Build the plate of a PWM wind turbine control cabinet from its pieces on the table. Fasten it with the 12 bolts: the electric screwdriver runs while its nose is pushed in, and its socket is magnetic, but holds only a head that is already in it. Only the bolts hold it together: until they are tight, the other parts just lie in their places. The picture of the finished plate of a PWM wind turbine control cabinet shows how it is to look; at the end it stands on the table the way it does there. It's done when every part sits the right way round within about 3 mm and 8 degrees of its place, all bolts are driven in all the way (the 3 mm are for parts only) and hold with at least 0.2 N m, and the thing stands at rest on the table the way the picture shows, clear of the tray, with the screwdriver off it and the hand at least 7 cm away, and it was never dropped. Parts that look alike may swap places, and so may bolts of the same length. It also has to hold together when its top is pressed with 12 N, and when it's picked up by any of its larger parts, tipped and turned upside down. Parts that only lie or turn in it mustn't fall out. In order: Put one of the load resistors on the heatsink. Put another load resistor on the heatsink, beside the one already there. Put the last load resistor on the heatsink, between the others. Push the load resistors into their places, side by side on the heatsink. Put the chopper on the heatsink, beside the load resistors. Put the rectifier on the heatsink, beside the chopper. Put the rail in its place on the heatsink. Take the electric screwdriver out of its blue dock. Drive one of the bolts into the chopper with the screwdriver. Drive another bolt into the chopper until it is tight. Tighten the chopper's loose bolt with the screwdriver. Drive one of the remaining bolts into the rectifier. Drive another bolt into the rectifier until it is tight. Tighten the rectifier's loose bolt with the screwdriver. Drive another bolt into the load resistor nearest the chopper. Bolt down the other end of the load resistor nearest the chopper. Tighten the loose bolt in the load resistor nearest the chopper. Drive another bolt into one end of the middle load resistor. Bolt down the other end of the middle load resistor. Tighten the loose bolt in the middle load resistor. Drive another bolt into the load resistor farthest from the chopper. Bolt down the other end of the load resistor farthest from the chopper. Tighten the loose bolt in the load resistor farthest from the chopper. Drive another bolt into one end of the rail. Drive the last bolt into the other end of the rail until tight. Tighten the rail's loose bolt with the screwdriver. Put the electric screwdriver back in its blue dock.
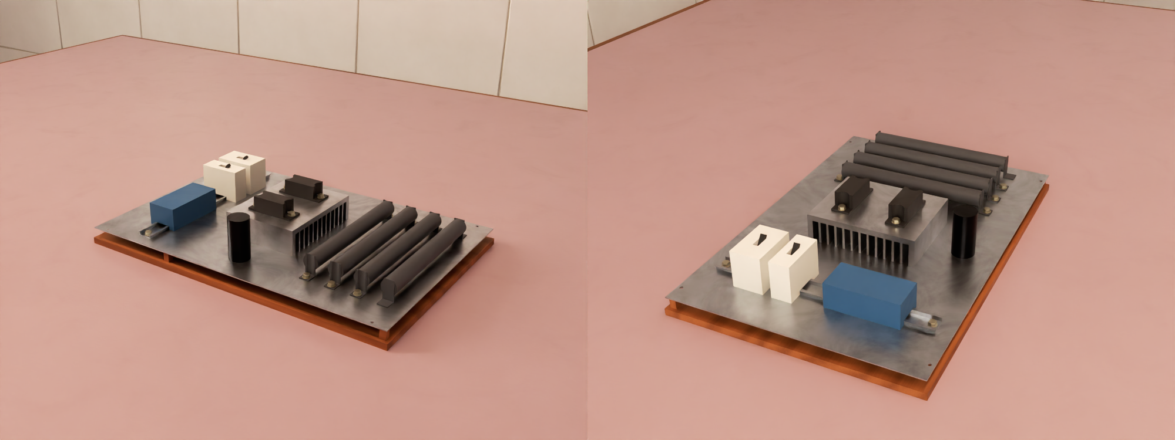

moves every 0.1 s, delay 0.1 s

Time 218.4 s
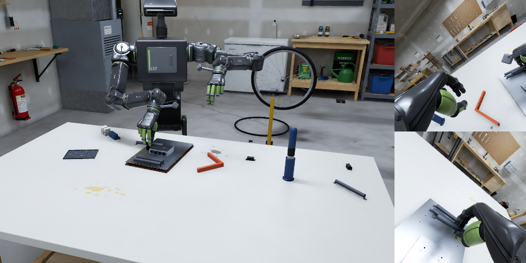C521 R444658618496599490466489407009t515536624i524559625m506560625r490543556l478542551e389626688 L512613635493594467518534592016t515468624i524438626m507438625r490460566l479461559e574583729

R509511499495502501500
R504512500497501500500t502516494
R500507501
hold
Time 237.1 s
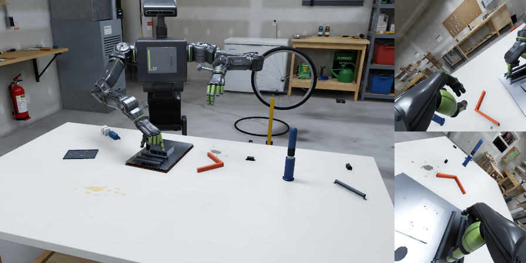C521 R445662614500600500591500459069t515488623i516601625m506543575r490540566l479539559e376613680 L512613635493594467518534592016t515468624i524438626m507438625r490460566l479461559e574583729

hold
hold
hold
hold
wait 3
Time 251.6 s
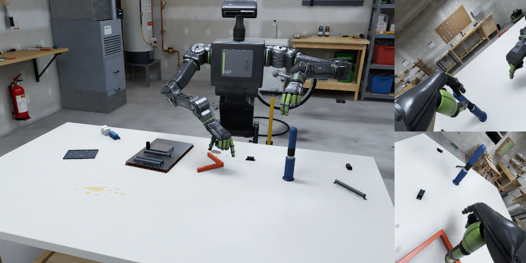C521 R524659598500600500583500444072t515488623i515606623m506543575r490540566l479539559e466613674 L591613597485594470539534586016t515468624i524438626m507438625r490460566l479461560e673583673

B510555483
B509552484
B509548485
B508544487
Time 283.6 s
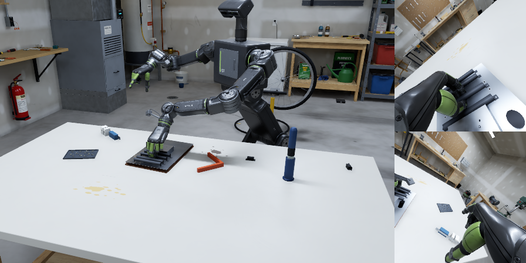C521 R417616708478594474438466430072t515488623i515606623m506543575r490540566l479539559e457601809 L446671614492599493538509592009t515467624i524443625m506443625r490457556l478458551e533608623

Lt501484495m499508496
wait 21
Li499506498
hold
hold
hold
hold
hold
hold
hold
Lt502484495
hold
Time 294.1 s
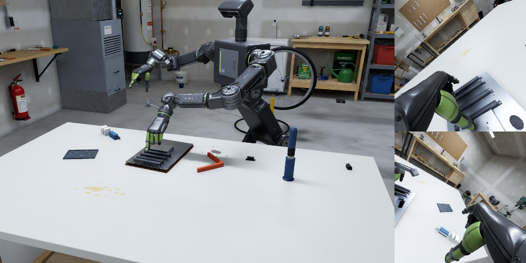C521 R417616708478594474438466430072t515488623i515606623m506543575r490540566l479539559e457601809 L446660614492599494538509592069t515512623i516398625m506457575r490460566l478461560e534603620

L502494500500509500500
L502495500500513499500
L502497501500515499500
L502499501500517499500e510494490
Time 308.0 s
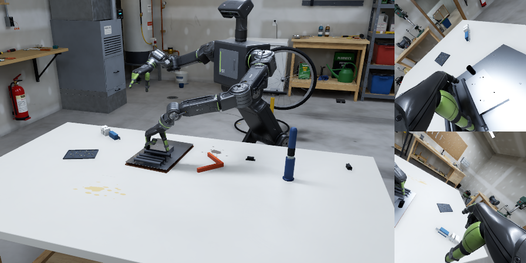C521 R417616708478594474438466430072t515488623i515606623m506543575r490540566l479539559e457601809 L449665622500600501594500465070t515512623i516397625m506457575r490460566l478461560e544599611

L505509509
L502508503
L501506501
L501503500
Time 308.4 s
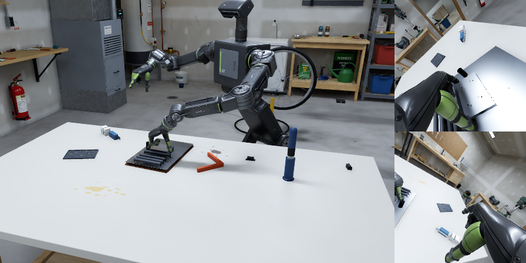C521 R417616708478594474438466430072t515488623i515606623m506543575r490540566l479539559e457601809 L451669627500600501594500465070t515512623i516397625m506457575r490460566l478461560e545601611

L500501498
L500500496i499497499
L500500494
L499500494
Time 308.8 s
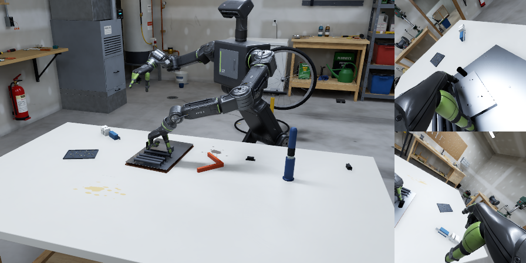C521 R417616708478594474438466430072t515488623i515606623m506543575r490540566l479539559e457601809 L450670626500600501594500465071t515512623i515396624m506457575r490460566l478461560e545602612

L498500494
L498500493e495498503
L499500493i500501500
L499500494
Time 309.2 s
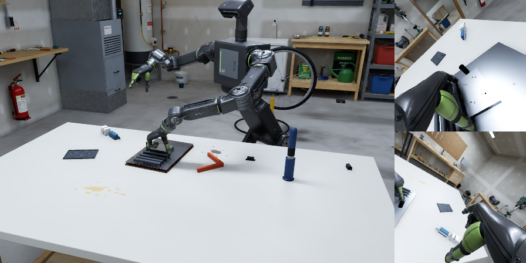C521 R417616708478594474438466430072t515488623i515606623m506543575r490540566l479539559e457601809 L449671624501600501594500465072t515512623i515393623m506457575r490460566l478461560e543602613

L500501495
L499500495
L499499496
hold
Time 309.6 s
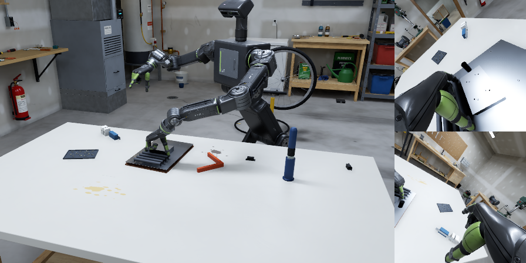C521 R417616708478594474438466430072t515488623i515606623m506543575r490540566l479539559e457601809 L448671621500600501594500465072t515512623i515394623m506457575r490460566l478461560e542602613

hold
L502497501
L502495501
L501491501
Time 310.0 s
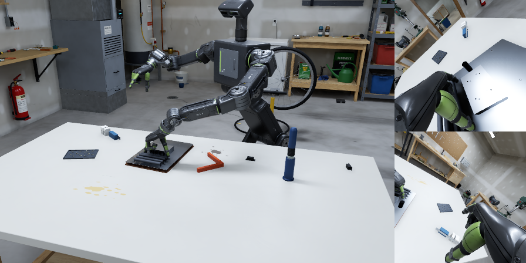C521 R417616708478594474438466430072t515488623i515606623m506543575r490540566l479539559e457601809 L448671621500600501594500465072t515512623i515395623m506457575r490460566l478461560e542602613

L501488500
L501485500
L501483501
L501486501
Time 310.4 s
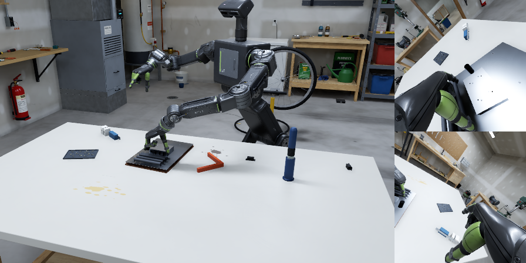C521 R417616708478594474438466430072t515488623i515606623m506543575r490540566l479539559e457601809 L448667621500600501594500465072t515512623i515395623m506457575r490460566l478461560e543600612

hold
L502498500
hold
hold
hold
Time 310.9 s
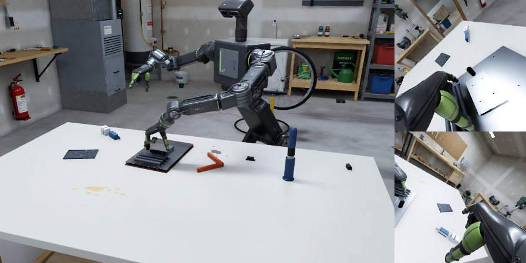C521 R417616708478594474438466430072t515488623i515606623m506543575r490540566l479539559e457601809 L448663621500600501594500465072t515512623i515395623m506457575r490460566l478461560e544598611

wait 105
Lt500495501i500505502
Lt502476501i499519505
Lt504453486i500539504
Lt505453464i502547500
Lt504470461
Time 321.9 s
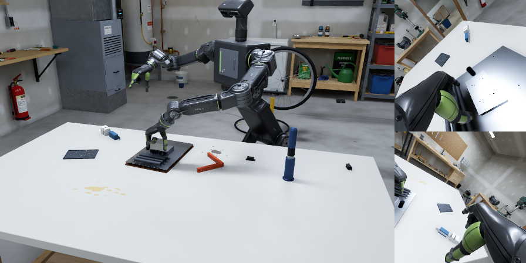C521 R417616708478594474438466430072t515488623i515606623m506543575r490540566l479539559e457601809 L448663621500600501594500465034t517485623i514415628m506457575r490460566l478461560e544598611

Lt502490473l499500500
Lt500499488i501508498
Lt500500495
Lt500500497
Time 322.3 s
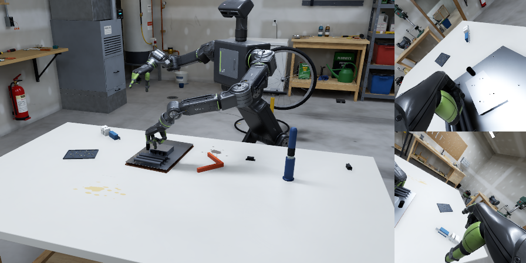C521 R417616708478594474438466430072t515488623i515606623m506543575r490540566l479539559e457601809 L448663621500600501594500465000t521455583i517449626m506457575r490460566l478461560e544598611

hold
Lt500500499i500501500
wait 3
L502497500500500501500
L504492497502500504500
L508489494504500507500
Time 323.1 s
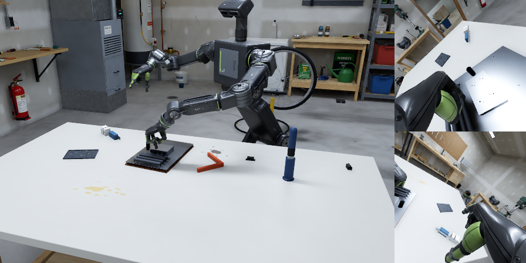C521 R417616708478594474438466430072t515488623i515606623m506543575r490540566l479539559e457601809 L448663621500600501594500465000t521456580i517452624m506457575r490460566l477461560e544598611

L511491491506499510500
L514494489507499513500
L515496487508499514500
L515497486509499515500
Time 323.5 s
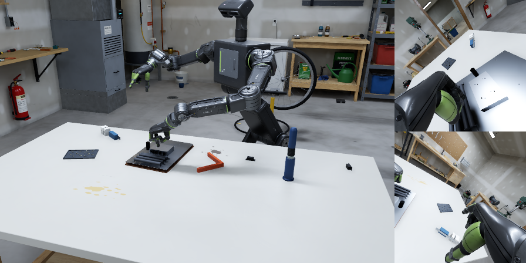C521 R417616708478594474438466430072t515488623i515606623m506543575r490540566l479539559e457601810 L452660618486599508593516467000t521456580i517452624m506457575r490460566l477461560e554601608

L515499487509498516500
L515500487508498515500
L514500487508499515500
L514501487508499515500
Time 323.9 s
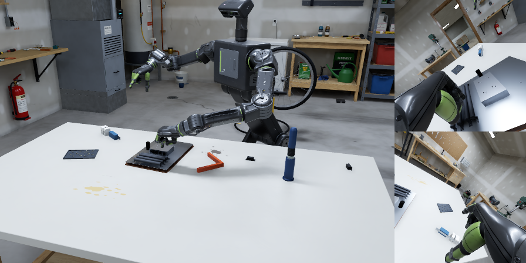C521 R417616708478594474438466430072t515488623i515606623m506543575r490540566l479539559e457601809 L457659612464591519587541472000t521456580i517452624m506457575r490460566l477461560e567610608

L512503489508499514500e512522511
L510504491507499512500
L508506493505499509500
L506507496503499506500
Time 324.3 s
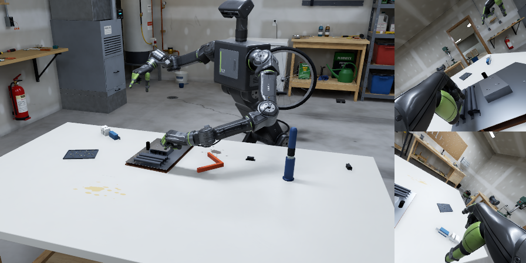C521 R417616708478594474438466430072t515488623i515606623m506543575r490540566l479539559e457601809 L461659607445579528577560480000t521456580i517452624m506457575r490460566l477461560e573620613

L503504499502500503500
hold
hold
hold
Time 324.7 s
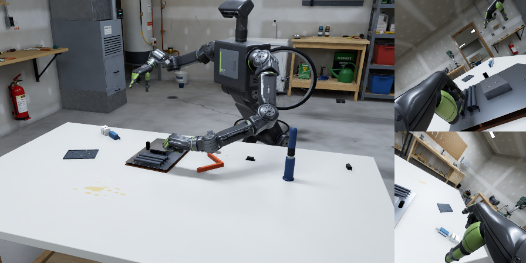C521 R417616708478594474438466430072t515488623i515606623m506543575r490540566l479539559e457601809 L463661606441575530573565482000t521456580i517452624m506457575r490460566l477461560e573623615

hold
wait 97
L500502500
L499511501
L498517502
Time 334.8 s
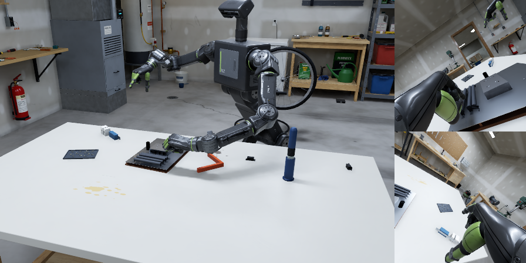C521 R417616708478594474438466430072t515488623i515606623m506543575r490540566l479539559e457601809 L463662606441575530574565482000t521456580i517452624m506457575r490460566l477461560e573624615

L498517502
L498513502
L499508501
L500505500
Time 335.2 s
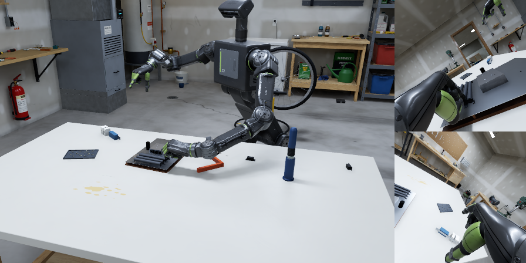C521 R417616708478594474438466430072t515488623i515606623m506543575r490540566l479539559e457601809 L461669607441575530573566482000t521456580i517451625m506457575r490460566l477461560e569627619

L501505500
L501505500
L501506500
hold
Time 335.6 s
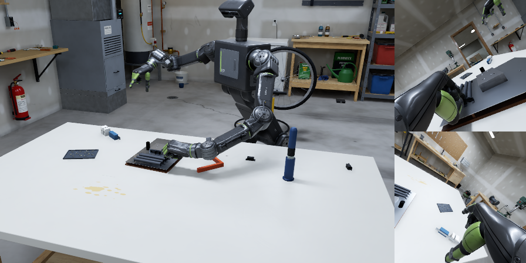C521 R418616708478594474438466430072t515488623i515606623m506543575r490540566l479539559e457601809 L461669607440574530573566482000t521456580i517449625m506457575r490460566l477461560e568627619

L500506499i501504499
L499507498
L499507498i501505498
hold
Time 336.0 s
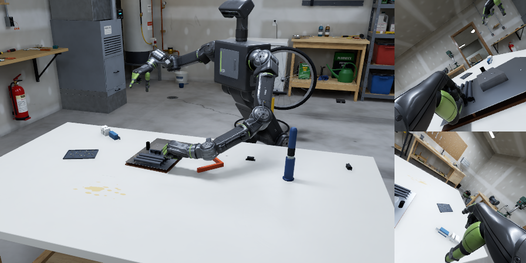C521 R418616708478594474438466430072t515488623i515606623m506543575r490540566l479539559e457601809 L461669606440574531573566482000t521456580i517450625m506457575r490460566l477461560e567627619

L501508499i500502499
L500509500i499500500
L499507500i499499501
L500500499i500498501
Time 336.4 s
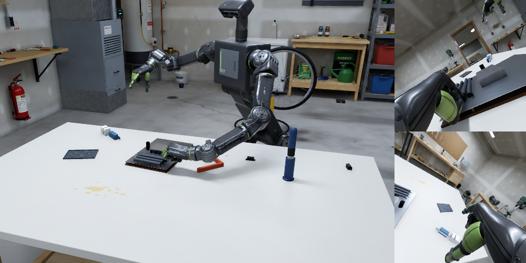C521 R417616708478594474438466430072t515488623i515606623m506543575r490540566l479539559e457601809 L461672605441575530574565482000t521456580i518455623m506457575r490460566l477461560e566627620

L501500500i499497501
L502500500i500499500
Li500498501
Li500499500
L500498500
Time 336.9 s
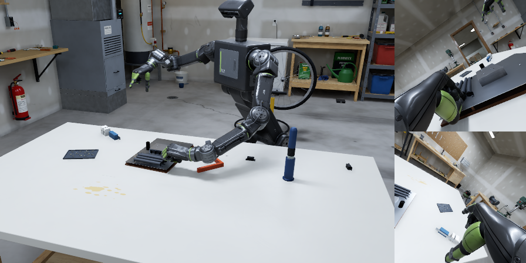C521 R417616708478594474438466430072t515488623i515606623m506543575r490540566l479539559e457601809 L461673605441575530574565482000t521456580i517452624m506457575r490460566l477461560e565627620

L500497500i500502500
L501495501
L501493501i500499500
L502490500
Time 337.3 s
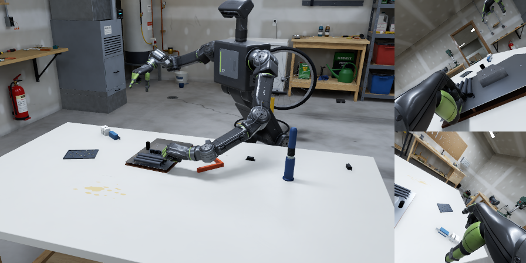C521 R417616708478594474438466430072t515488623i515606623m506543575r490540566l479539559e457601809 L461672605441575530574565482000t521456580i518454624m506457575r490460566l477461560e565627620

L503486499i500498501
L503482499
L503483500e507492493
L502489500
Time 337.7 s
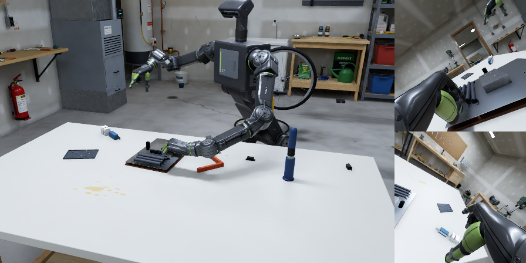C521 R417616708478594474438466430072t515488623i515606623m506543575r490540566l479539559e457601809 L461666604441575530574565482000t521456580i518453624m506457575r490460566l477461560e569626618

L501496500500500501500
hold
hold
hold
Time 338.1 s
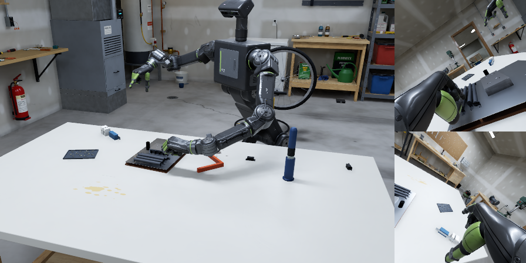C521 R417616708478594474438466430072t515488623i515606623m506543575r490540566l479539559e457601809 L462664604440575530573566482000t521456580i518453624m506457575r490460566l477461560e570624617

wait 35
L501495500
L500490501
L500487501
L501488501
L501491500
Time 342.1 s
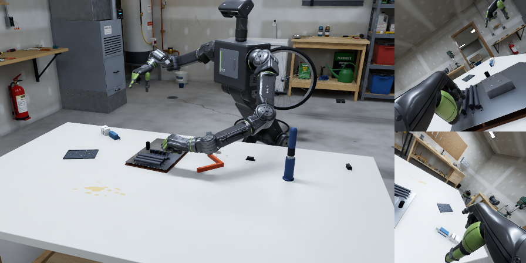C521 R417616708478594474438466430072t515488623i515606623m506543575r490540566l479539559e457601809 L461661605440575530573566482000t521456580i518453624m506457575r490460566l477461560e571623616

L501495500
hold
hold
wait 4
B502498500
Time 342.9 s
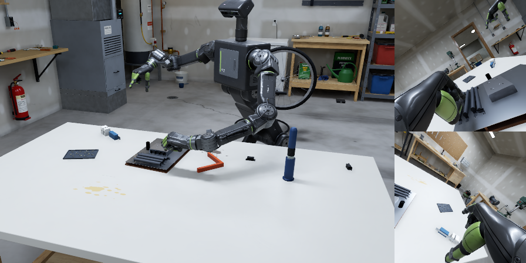C521 R417616708478594474438466430072t515488623i515606623m506543575r490540566l479539559e457601809 L462659604441575530573566482000t521456580i518453624m506457575r490460566l477461560e572623615

B509491501
B519481503
B524475504
B522478503
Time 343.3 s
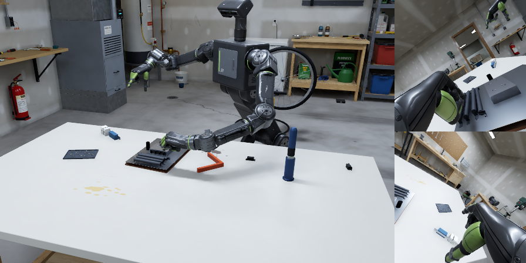C521 R414615708477594474438465429072t515488623i515606623m506543575r490540566l479539559e451601810 L458659605440574530573566482000t521456580i518453624m506457575r490460566l477461560e567623616

B512488501
hold
hold
hold
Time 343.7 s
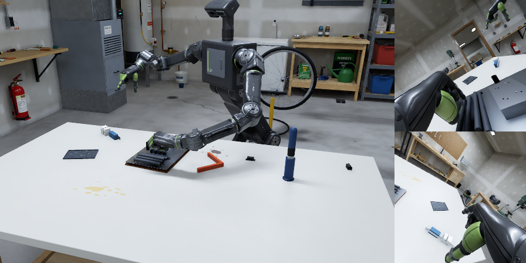C521 R402617710479594474438466429072t515488623i515606623m506543575r490540566l479539559e442601812 L447659607441575530574565482000t521456580i518453624m506457575r490460566l477461560e559623618

hold
hold
hold
hold
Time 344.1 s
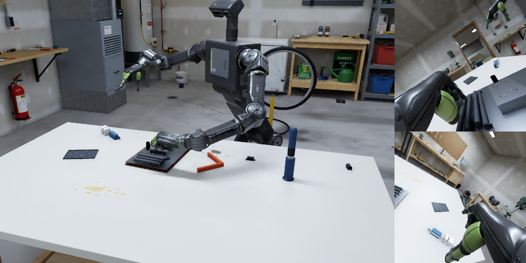C521 R404616709478594474438466429072t515488623i515606623m506543575r490540566l479539559e443601811 L450659606440574530573566483000t521456580i518453624m506457575r490460566l477461560e559623618

hold
hold
hold
hold
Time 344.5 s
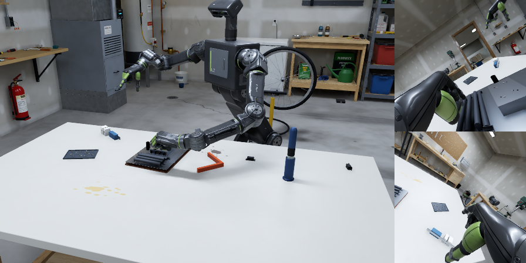C521 R404616710478594474438466429072t515488623i515606623m506543575r490540566l479539559e443601811 L449659606440574530573566483000t521456580i518453624m506457575r490460566l477461560e559623618

hold
hold
hold
hold
hold
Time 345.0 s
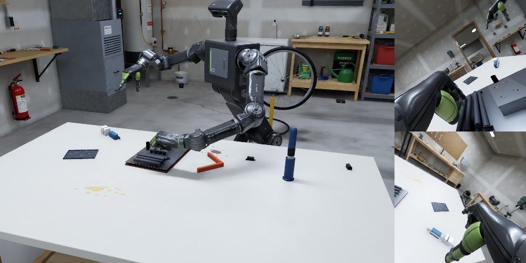C521 R404616710478594474438466429072t515488623i515606623m506543575r490540566l479539559e443601811 L449659606440574530573566483000t521456580i518453624m506457575r490460566l477461560e559623618

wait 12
Li499499500
Lt500500508i498491503
Lt498507528i497472505
Lt496531542i497457503l501500500
Lt495553532i499452497
Lt497547514i501467495l501500500
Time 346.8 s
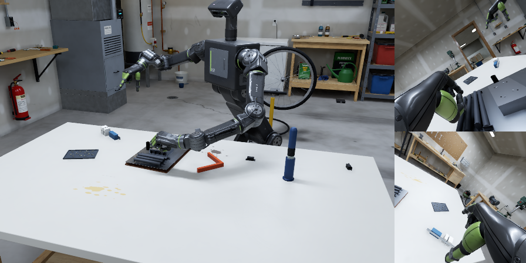C521 R404616710478594474438466429072t515488623i515606623m506543575r490540566l479539559e443601811 L449659606440575530573566483007t519464610i515427629m506457575r490460566l478461560e559623618

Lt499526501i501484496
Lt499509498
hold
hold
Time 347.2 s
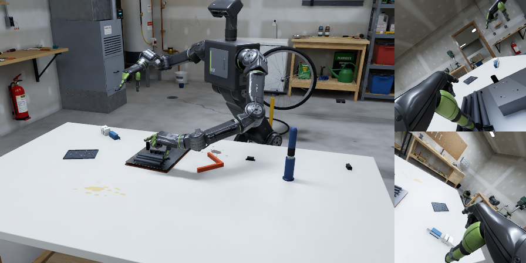C521 R404616710478594474438466429072t515488623i515606623m506543575r490540566l479539559e443601811 L449659606440575530573566483070t515510624i515395624m506457575r490460566l478461560e559623618

Lt500501500
hold
hold
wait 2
L499496501498501497500
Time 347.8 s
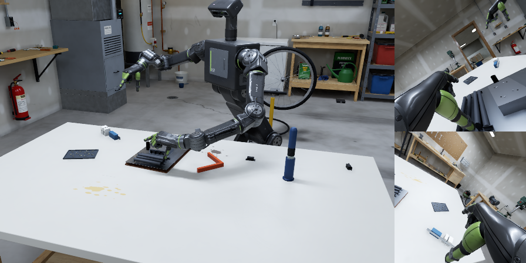C521 R404616710478594474438466429072t515488623i515606623m506543575r490540566l479539559e443601811 L449659606440575530573566483072t515512623i515395624m506457575r490460566l479461560e559623618

L497494502496501493500
L496494503494501490500
L496496504493501488500
L495497504492502486500
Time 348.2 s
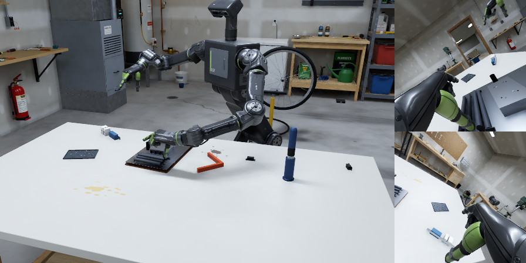C521 R404616710478594474438466429072t515488623i515606623m506543575r490540566l479539559e443601811 L448658607448581526579558478071t515512623i515395624m506457575r490460566l479461560e559618615

L495499504492502485500
L495500504492501485500
L495500504492501485500
L494500504491502486500
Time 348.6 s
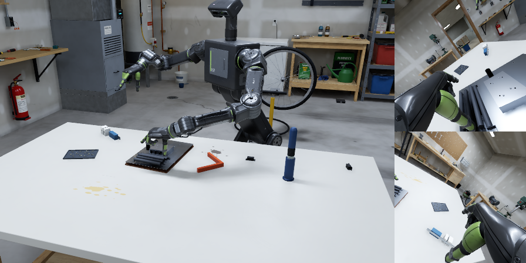C521 R404616710478594474438466429072t515488623i515606623m506543575r490540566l479539559e443601811 L446659608468593517589536471071t515512623i515395624m506457575r490460566l479461560e553609611

L494502504491502486500e475480498
L495503504492502486500
L496504502493501488500
L497506502495501491500
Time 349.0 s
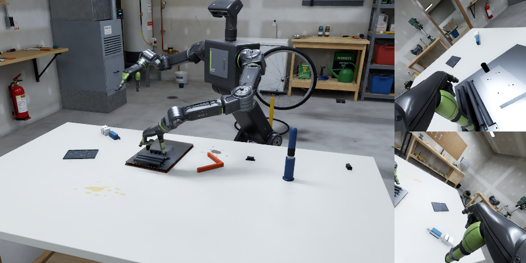C521 R404616710478594474438466429072t515488623i515606623m506543575r490540566l479539559e443601811 L444661609489599506593512465071t515512623i515395624m506457575r490460566l479461560e544601610

L498507502496501493500
L499504502
L500500501499500499500
hold
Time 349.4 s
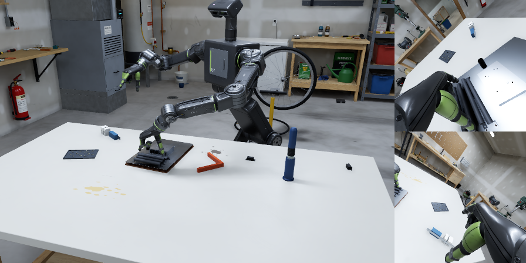C521 R404616710478594474438466429072t515488623i515606623m506543575r490540566l479539559e443601811 L443664610500600500593500464071t515512623i515395624m506457575r490460566l479461560e538599611

hold
hold
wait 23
L502502500
L502508499500501500500
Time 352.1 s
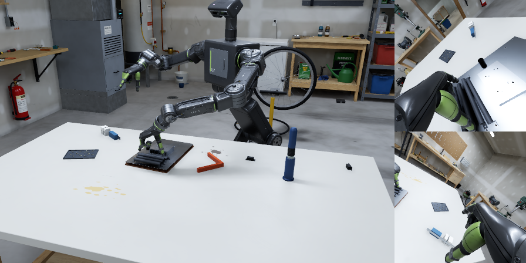C521 R404616710478594474438466429072t515488623i515606623m506543575r490540566l479539559e443601811 L443664610500600500593500464071t515512623i515395624m506457575r490460566l479461560e537599611

L502512498500502500500
L501511499
L501508500
L501504500
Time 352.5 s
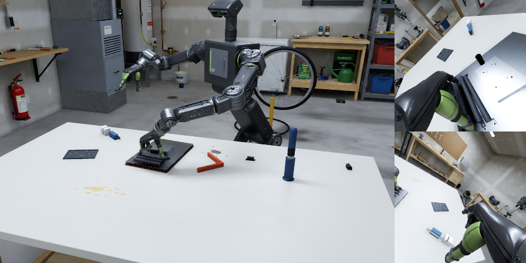C521 R404616710478594474438466429072t515488623i515606623m506543575r490540566l479539559e443601811 L444669609500600500593500462071t515512623i515395624m506457575r490460566l479461560e536601613

L502502501
L502501502
L503501503
L505501505
